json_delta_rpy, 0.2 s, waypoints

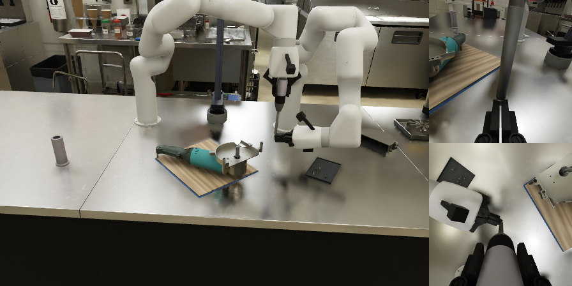R 330 240 281, 18 3 -98, 13 -99 -1, 38. L 333 263 87, -28 -94 -21, -96 26 12, 2. Camera 1468 48 674, -88 -3 -48, -5 100 3

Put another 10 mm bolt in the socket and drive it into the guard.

{"right": {"position": {"x": 0.1, "y": -0.2, "z": -0.1}, "grip": 0.00}, "left": {"position": {"x": 1.2, "y": -0.4, "z": 0.9}, "rotation": {"roll": -1.2, "pitch": -3.2, "yaw": 0.3}, "grip": 0.00}}
